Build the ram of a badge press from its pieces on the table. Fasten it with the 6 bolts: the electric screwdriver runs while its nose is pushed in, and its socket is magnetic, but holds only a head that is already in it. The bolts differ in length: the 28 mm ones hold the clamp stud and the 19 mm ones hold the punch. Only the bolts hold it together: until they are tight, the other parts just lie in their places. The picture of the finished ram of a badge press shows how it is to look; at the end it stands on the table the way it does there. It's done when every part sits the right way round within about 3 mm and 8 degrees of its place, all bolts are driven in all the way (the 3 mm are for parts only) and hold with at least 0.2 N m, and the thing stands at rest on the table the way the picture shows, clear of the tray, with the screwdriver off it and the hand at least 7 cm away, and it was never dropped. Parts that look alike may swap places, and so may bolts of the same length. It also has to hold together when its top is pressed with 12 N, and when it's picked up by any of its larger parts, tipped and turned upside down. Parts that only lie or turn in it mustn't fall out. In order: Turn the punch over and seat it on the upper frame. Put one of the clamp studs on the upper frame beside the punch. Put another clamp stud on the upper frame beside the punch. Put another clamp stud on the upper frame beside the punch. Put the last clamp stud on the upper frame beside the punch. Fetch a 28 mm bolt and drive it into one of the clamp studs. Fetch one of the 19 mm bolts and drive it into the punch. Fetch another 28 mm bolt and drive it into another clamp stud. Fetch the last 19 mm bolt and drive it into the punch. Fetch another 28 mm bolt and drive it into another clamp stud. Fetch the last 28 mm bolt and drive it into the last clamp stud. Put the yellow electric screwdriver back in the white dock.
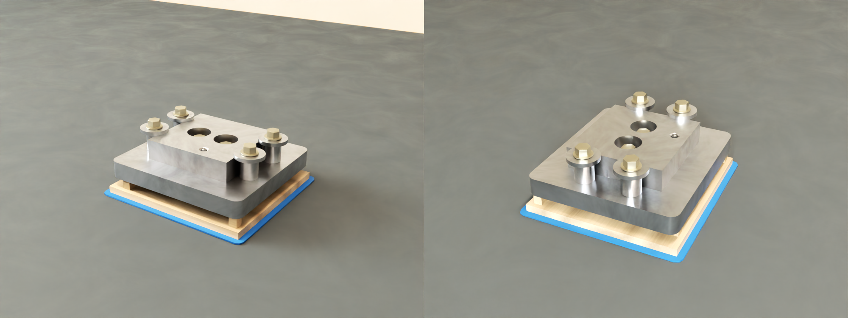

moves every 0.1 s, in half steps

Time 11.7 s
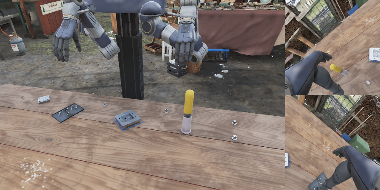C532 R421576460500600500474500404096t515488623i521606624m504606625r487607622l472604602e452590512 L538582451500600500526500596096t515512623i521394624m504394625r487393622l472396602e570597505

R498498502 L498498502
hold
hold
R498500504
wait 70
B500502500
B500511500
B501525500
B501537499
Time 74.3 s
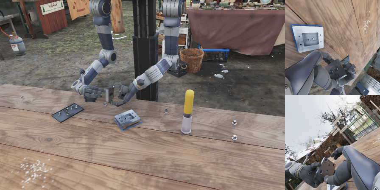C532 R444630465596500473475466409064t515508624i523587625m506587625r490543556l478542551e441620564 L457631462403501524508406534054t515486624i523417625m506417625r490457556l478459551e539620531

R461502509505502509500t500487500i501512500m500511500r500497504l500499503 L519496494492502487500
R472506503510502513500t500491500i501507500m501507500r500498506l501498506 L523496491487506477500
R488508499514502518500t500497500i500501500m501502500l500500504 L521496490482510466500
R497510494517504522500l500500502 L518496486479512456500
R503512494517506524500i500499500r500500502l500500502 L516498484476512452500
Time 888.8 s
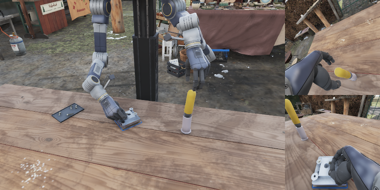C532 R474656447560578516525500403000t518542606i520552607m507545563r490543556l478542551e432617541 L547600428497600503475496597059t515490625i524416625m507416625r490460566l479461560e578600498

R504494504
R504490504
R502490504
R502490504
R502490504
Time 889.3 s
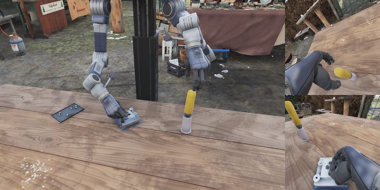C532 R475654448560578516525500403000t518542606i520552607m507545563r490543556l478542551e432617542 L547600428497600503475496597059t515490625i524416625m507416625r490460566l479461560e578600498

R502492504
R502494504i500497499
hold
hold
hold
hold
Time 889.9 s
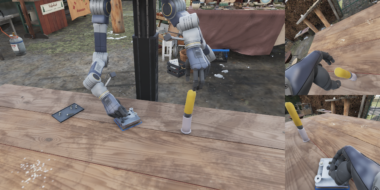C532 R476653448560578516525500403000t518542606i519552607m507545563r490543556l478542551e432617542 L547600428497600503475496597059t515490625i524416625m507416625r490460566l479461560e578600498

hold
hold
hold
hold
hold
hold
hold
hold
Rt501507495
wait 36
R498496502
R498492502
R496486502
R493480505500502502500
R479478512500506504500
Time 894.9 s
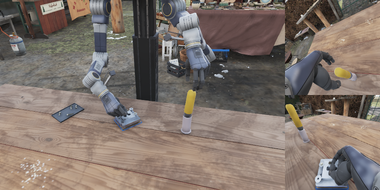C532 R475650448560578516525500403000t518542606i519552607m507545563r490543556l478542551e432617542 L547600428497600503475496597059t515490625i524416625m507416625r490460566l479461560e578600498

R462478522501512506500
R445484529499516508500t502507495
R432492536499520510500
R422502539499524512500
R418510540502524514500
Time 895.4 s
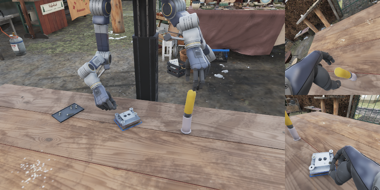C532 R459647455555583506508501400000t518542606i519552607m507545563r490543556l478542551e435620555 L547600428496600503475496597059t515490625i524416625m507416625r490460566l479461560e578600498

R416518540502524514500
R416522542500524514500
R417526544500524514500
R415530544499524512500
R422534539499520512500
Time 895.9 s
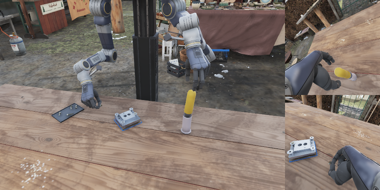C532 R439653465545589495487501401000t518542606i519552607m507545563r490543556l478542551e442620567 L547600428497600503475496597059t515490625i524416625m507416625r490460566l479461560e578600498

R437538533501518510500
R454538523501514508500
R469534514501510506500
R485528506
R494520503
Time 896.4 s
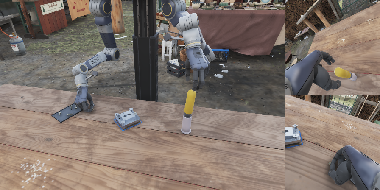C532 R425664471538592490474500404000t518542606i519552607m507545563r490543556l478542551e445619571 L547600428497600503475496597059t515490625i524416625m507416625r490460566l479461560e578600498

R498512500
R498506500
Rt501503498i500499500
Rt500499500i500501500
Rt500498500i500502500
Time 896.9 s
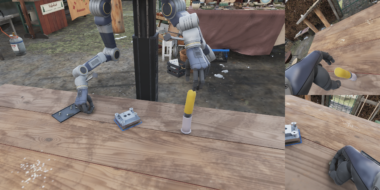C532 R424666471538592490474500404000t518542606i519553608m507545563r490543556l478542551e445619571 L547600428497600503475496597059t515490625i524416625m507416625r490460566l479461560e578600498

Rt500497500i500503500
Rt500496500i500504500
Rt500493501i499507500m500499503r500499503l500499502
Rm500500506r500498506l500499504
Rt499495500m500500506r500498508l500499504
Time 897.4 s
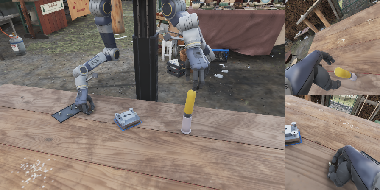C532 R424666471538592490474500404002t518535607i518560607m507544566r490542559l478541553e445619571 L547600428497600503475496597059t515490625i524416625m507416625r490460566l479461560e578600498

Rm499500506l500499505
Rm499499505r500500504l500499504
Rr500500502l500499503
Rm500500502r500500502l500499502
hold
Rm500500501
Rm500500501
hold
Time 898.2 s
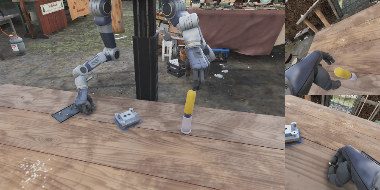C532 R424666471538592490474500404005t518532606i518561608m506543574r490541566l478539559e445619571 L547600428497600503475496597059t515490625i524416625m507416625r490460566l479461560e578600498

hold
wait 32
Le480512498
Le457526497
Le447528496
L498500502e447524496
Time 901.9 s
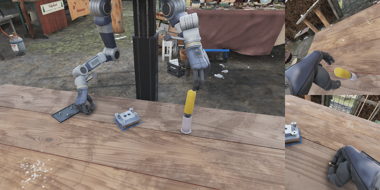C532 R424666471538592490474500404005t518532606i518561608m506543574r490541566l478539559e445619571 L547600428496600503475496597059t515490625i524416625m507416625r490460566l479461560e571604498

Le449520498
Le451518498
Le453516495
hold
hold
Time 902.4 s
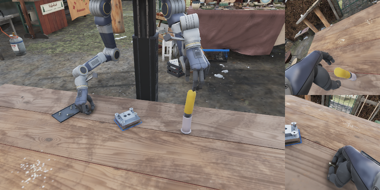C532 R424666471538592490474500404005t518532606i518561608m506543574r490541566l478539559e445619571 L547600428496600503475496597059t515490625i524416625m507416625r490460566l479461560e559608497

hold
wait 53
L500500502
L502502500
L504508498
L503518494498500502500
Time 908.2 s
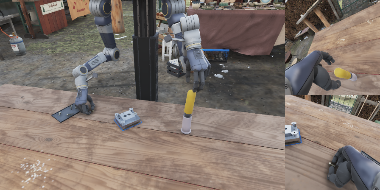C532 R424666471538592490474500404005t518532606i518561608m506543574r490541566l478539559e445619571 L548602427496600503475496597059t515490625i524416625m507416625r490460566l479461560e559609498

L505528491
L505540491
L501550494498500500500
L496560498
L492566503
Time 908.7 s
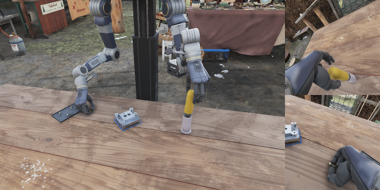C532 R424666471538592490474500404005t518532606i518561608m506543574r490541566l478539559e445619571 L548615425495600502475497597059t515490625i524416625m507416625r490460566l479461560e556613506

L492562503
L494552503
L496540502
L498530502
L500522504
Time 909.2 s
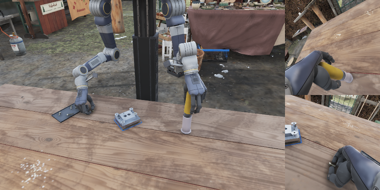C532 R424666471538592490474500404005t518532606i518561608m506543574r490541566l478539559e445619571 L547627425496600502475497597059t515490625i524416625m507416625r490460566l479461560e552617515

L500516504
L500510502
L500506502t500500499
hold
Lr500500501
Li500503500m500502500
Lt500495500i500502500r500500499
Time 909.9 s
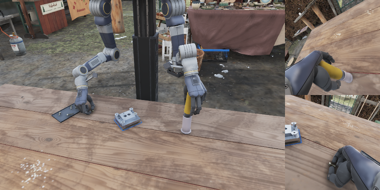C532 R424666471538592490474500404005t518532606i518561608m506543574r490541566l478539559e445619571 L547629425496600501475498597058t515490624i524417625m507417625r490460566l479461560e552617516

Lt500488500i499505500m500505500r500500497l500500498
Lt501482499i499507500m500507499
L498504502t501485499r500500497l501500497
Lt501480496i499508499m499508498r500500497l501499497
Lt502476494i499509498m499508498r500500497
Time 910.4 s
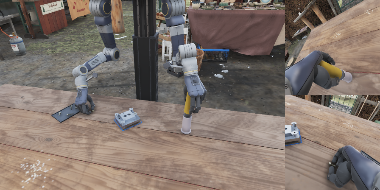C532 R424666471538592490474500404005t518532606i518561608m506543574r490541566l478539559e445619571 L547629426496600502475497597038t515480624i523427625m506427623r490460562l479460556e552617516

Lt502471492i499511498m500510498r500500497l500500498
Lt503469491i500512498m500512498r500500497l500500498
Lt503469490i500509498l500500498
Lt503469490r500499497l500500498
Ll500499498
Lr500499498
Lr500499498
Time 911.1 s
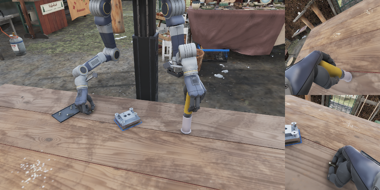C532 R424666471538592490474500404005t518532606i518561608m506543574r490541566l478539559e445619571 L547629426495600502475496597028t515478624i523435624m506435623r490459558l479460552e552617516

Ll500499499
hold
Lr500499499
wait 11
R500498500 Lm500506498
R500494500
R498486498500500502500
R496480498500500504500
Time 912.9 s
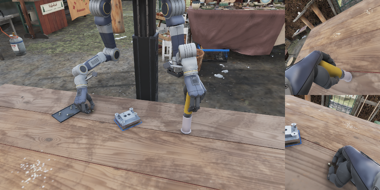C532 R424664471537592490474500404005t518532606i518561608m506543574r490541566l478539559e445619571 L547629426495600503475496597028t515478624i523435624m506435623r490458557l479458551e552617516

R492474501501500508500t500501500
R488470501503500512500
R488472501504500514500i500499500
R488480503504502514500t500503499i500496499m500500498r500500498l501500498
R492490503503502510500t501505498i501495498m500500497r500500497
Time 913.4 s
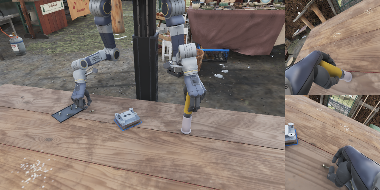C532 R420657472526596492473499404002t518534606i518559607m506543573r490541565l479539558e444619570 L547629426495600503475496597028t515478624i523435624m506435623r490458557l479458551e552617516

R496500502501500506500t500500501i500500501m500500501r500499500l500500501
Rt500498501i500502501r500500502
Rr500500502
Lt504469490
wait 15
R502502500
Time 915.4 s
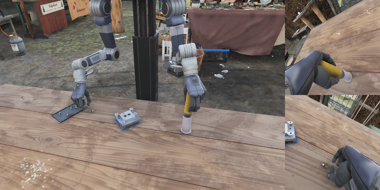C532 R420658472525597492473499404004t518533606i518561608m506543574r490540566l479539560e445619571 L547629426496600503475496597028t515478624i523435624m506435623r490458557l479458551e552617516

R504506500500498500500
R510512499502494500500
R516518496502492500500
R518522496500492500500
R514524498500492500500
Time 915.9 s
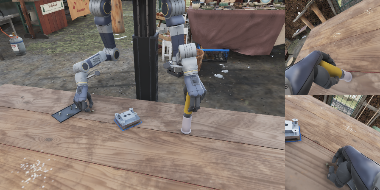C532 R423662471525597494479500402004t518533606i518561608m506543575r490540566l479539560e444619571 L547629426496600503475496597028t515478624i523435624m506435623r490458557l479458551e552617516

R510522501
R506518499
R504514500
R502510500
hold
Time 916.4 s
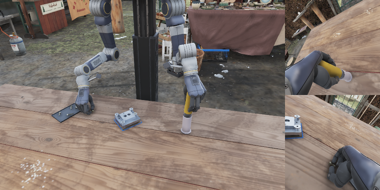C532 R424666471525597495480500402004t518533606i518561608m506543575r490540566l479539560e444619571 L547629426495600503475496597028t515478624i523435624m506435623r490458557l479458551e552617516

R500502500
Rt500501500i500499500
Rt500503499i500497499m500500499r500500499l500500499
Rt500506498i500495498m500500497r500500497l501500497
Ri501494497
Rt501505498m500500497r500500497
Rt500503499m500500497r500500497l501500497
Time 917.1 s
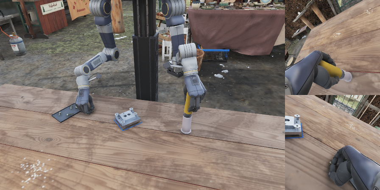C532 R424666471525597495480500402000t518539604i519555605m506543571r490540563l479539557e444619571 L547629426496600503475496597028t515478624i523435624m506435623r490458557l479458551e552617516

Ri500498500m500500497
Ri500497500m500500497r500500497
Rt500503499i500496499m500500497r500501497l500500498
Rm500500497l500500498 Lm500506497
Ri501496498m500500497r500501497
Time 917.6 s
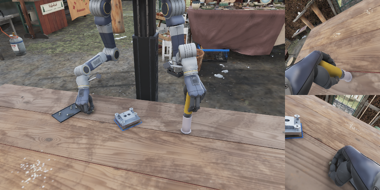C532 R424666471525597495480500402000t518540604i519555606m506543566r490541559l479539553e444619571 L547629426496600503475496597028t516478624i523435624m506435623r490458557l479458551e552617516

Rt501504499m500500497l500501498
Rm500501498r500501498
Rt500504499
Ri501495498m500501499r500501499l500501499
Rm500501499r500501499
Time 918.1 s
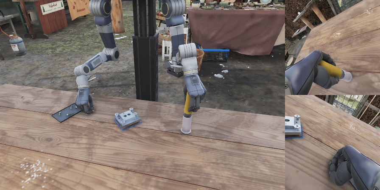C532 R424666471525597495480500402000t518540605i519555607m506544563r490542556l479540551e444619571 L547629426496600503475496597028t516478624i523435624m506435622r490458557l479458551e552617516

Li499506499
Rl500501500
Ri500495497
Li499506498
hold
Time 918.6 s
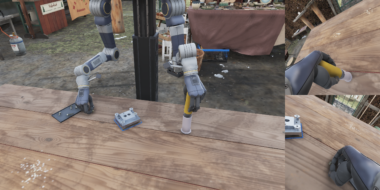C532 R424666471525597495480500402000t518540605i519555607m506545563r490543556l478542551e444619571 L547629426495600503475496597028t515478624i522435624m506435622r490458557l479458551e552617516

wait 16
Rt500503499 Lm500506498
hold
Ri501495496
hold
hold
hold
hold
hold
hold
hold
hold
Rt500503500
hold
hold
Ri501494496
hold
hold
hold
L502502498
R500500502 L502496496
R498496502 L504484496
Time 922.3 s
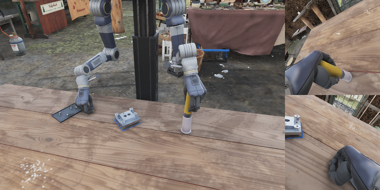C532 R424666471525597495480500402000t518540605i519555607m506545563r490543556l478542551e444619571 L547629426495600503475496597028t516478624i522434624m506434623r490458557l479458551e552617516

R498484502 L505464495
R500472502 L505444495496500500500
R506460499500498498500 L506426497
R516456496500496496500 L506420501t502471490i499508498m499508497
R525458491499494494500 L504418502
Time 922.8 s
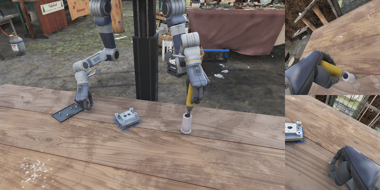C532 R425658471527596495481500402000t518540606i519555607m506545563r490543556l478542551e444620570 L548615425495600503475496597028t516477624i522433624m506433623r490457557l479458551e555614507

R535466486499490492500 L504426502498498500500
R542472481501488490500 L502440502500496504500m500508497
R546474479501488490500 L497458506503490508500
R546476481501488490500 L490478519506482515500i499509498
R548478482499488488500 L484492532511474525500
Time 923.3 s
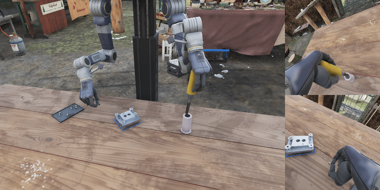C532 R435651466534594498490502400000t518540606i519555607m506545563r490543556l478542551e440620565 L548603426490599504470493595028t516476624i522433624m506433623r490457557l479458551e557609498

R546484483499488488500 L479500543516466530500t501472490
R544488483501490488500 L477506543516464532500e501504512
R540492483501490490500 L480510537514466531500e543498521
R535494486499490490500 L484512534513470527500e563492523
R535494486499492490500 L486514534513470527500m500509496e553494524
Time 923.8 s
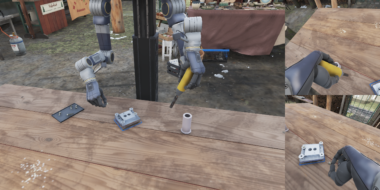C532 R449647461544590503502502400000t518540606i519555607m506545563r490543556l478542551e437620560 L541605437459591508446468578028t516476624i522432625m506433623r490457557l479458551e563609502

R542494483501490490500 L480516537516466530500e534502530
R548492478499488490500 L475520543518462534500e515510539
R550492478499488488500 L473526545518460536500e496520549
R550494478501488488500 L473528545518460536500i499510497
R550496478501488488500 L473532547518460536500t501473491
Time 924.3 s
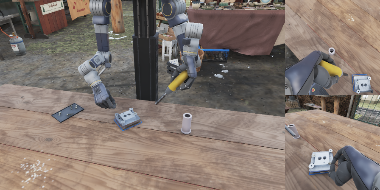C532 R462646455552585509513502401000t518540606i519555607m506545563r490543556l478542551e434619552 L533612447430572501438439550028t516476624i522432625m506432623r490457557l479458551e564614514

R550500480499488488500e484494468 L473536547518460536500
R548502480499488488500 L473538545516462534500
R542506479499490490500 L473538543516464532500
R536514482499492490500 L472540535513472527500
R527522487499494492500 L473542525510480517500
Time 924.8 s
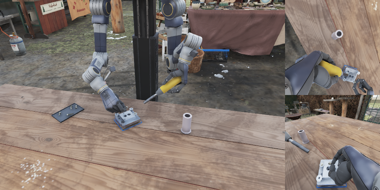C532 R474647449559580514523500403000t518540606i519555607m506545563r490543556l478542551e431617543 L526621457415550484448417521028t515475624i522432624m506432623r490457557l479458551e543620534

R515528494500496496500 L473538513505488509500m500510496
R506528499 L476530505502496504500
R500522504 L482520502
R498512504 L490510501
hold
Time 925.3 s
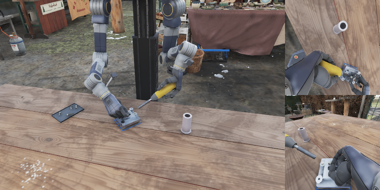C532 R477654448560578516525500403000t518540606i519555607m506545563r490543556l478542551e432617542 L520630459413545480452413514028t515475624i522432624m506432623r490457557l479458551e536620541

R498500502 L498498502
hold
L500498502
hold
hold
hold
hold
hold
hold
hold
hold
Lt501474491i499511497
hold
hold
hold
hold
hold
hold
hold
hold
hold
hold
hold
hold
hold
Lm500511496
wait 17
R500500502 L498498502
